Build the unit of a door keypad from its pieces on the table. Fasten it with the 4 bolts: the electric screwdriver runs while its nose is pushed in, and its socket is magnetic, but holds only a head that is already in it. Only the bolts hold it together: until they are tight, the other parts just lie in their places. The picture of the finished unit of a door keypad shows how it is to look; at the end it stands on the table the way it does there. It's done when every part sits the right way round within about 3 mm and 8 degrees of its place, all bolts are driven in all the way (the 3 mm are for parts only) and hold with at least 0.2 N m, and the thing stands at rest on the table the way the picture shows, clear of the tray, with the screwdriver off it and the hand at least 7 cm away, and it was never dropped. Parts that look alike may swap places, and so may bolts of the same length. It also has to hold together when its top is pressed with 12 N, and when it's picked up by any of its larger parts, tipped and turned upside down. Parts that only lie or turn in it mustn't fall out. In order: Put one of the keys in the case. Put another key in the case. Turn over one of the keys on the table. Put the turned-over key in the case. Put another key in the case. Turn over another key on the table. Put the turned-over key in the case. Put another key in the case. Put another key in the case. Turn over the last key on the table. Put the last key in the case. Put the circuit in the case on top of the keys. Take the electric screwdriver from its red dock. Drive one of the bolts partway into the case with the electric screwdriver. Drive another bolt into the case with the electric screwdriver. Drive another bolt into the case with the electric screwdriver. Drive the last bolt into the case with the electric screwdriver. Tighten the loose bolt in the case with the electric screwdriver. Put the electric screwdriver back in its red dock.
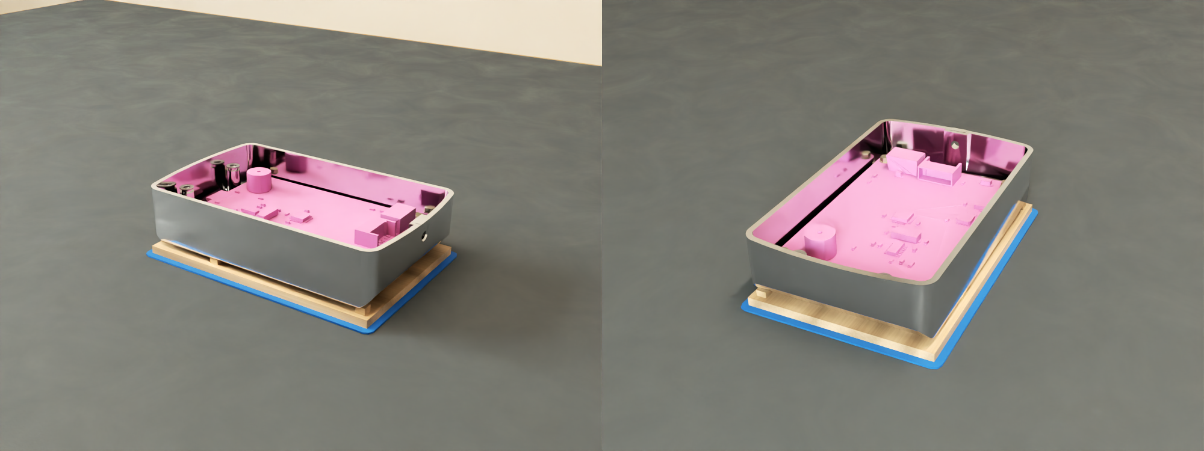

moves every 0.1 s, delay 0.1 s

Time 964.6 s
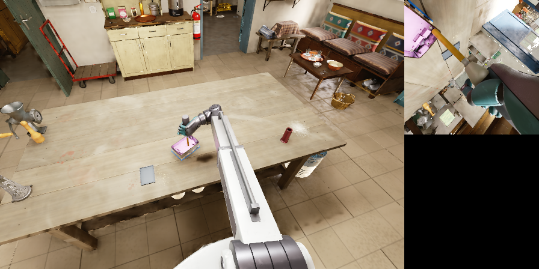C547 R459679420404512525479527406000t537565602i519531575m506529574r492525571l480527571e516656408

R486516489500497499500
R494514495t497509495
R498508499m500500495
R500504500l503501475
hold
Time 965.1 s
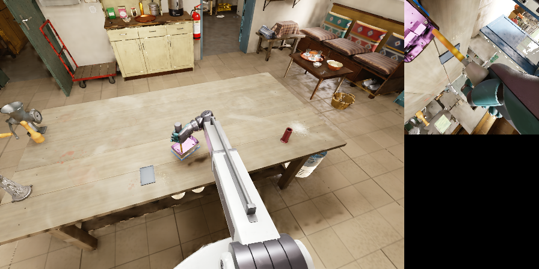C547 R452686414403512520484527405000t537565602i519531575m506529574r492525571l479527571e509662405

hold
Rl503501475
hold
hold
hold
Rm499500495
hold
hold
hold
Rm500500495
hold
Rm501500495
Rr501502482
Rl504501475
hold
hold
Rt498509494r500502482l503501475
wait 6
Rm500500495r499502482
hold
hold
Rt497509495
Rl502500475
hold
hold
Rl503501475
Rr500502482
hold
hold
Rl503501475
Rt496509494
hold
hold
Rt497509494
hold
hold
Rm499500495
hold
hold
hold
hold
Rm501500495
Rr501503482
hold
hold
hold
Rr500502482
hold
hold
hold
hold
hold
Rr499502482
hold
Rl504501475
hold
Rt498508495
Rl503501475
hold
Rm500499495
hold
Rr500502482
hold
hold
hold
R501500501m500500495
R501502501
